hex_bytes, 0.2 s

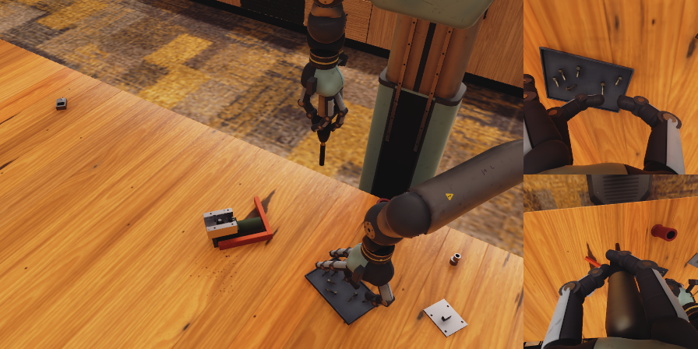R 132 659 879, 2 100 -1, 84 -2 -54, 26, tips 0 -8 144, 23 2 146, 0 35 145, -23 1 145. L 214 879 569, -3 100 4, 68 5 -73, 16, tips 0 18 129, 23 -102 129, 0 -16 131, -23 -102 130. Base. Camera 1679, 0 69 73, 100 0 0

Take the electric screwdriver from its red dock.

8047067D6800800800EA58008008008008008008008008008008008007D7769893800800800DEC800800800800800800800800800800800800800800800
